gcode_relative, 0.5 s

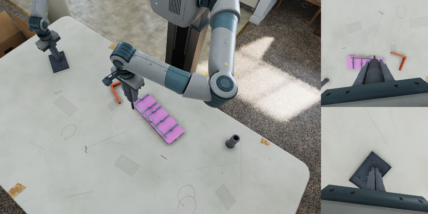R 541 -527 15, 0 0 -100, -100 -6 0, 1. L 571 129 258, -1 0 -100, -1 -100 0, 37. Base. Camera 890 502 1056, -39 -26 -88, -60 80 3

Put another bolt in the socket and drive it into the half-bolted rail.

T1 G91 G1 X0.0 Y0.0 Z0.0 A0.0 B0.0 C0.0 S0.0
T2 G91 G1 X0.0 Y0.0 Z0.0 A0.0 B0.0 C0.0 S0.4
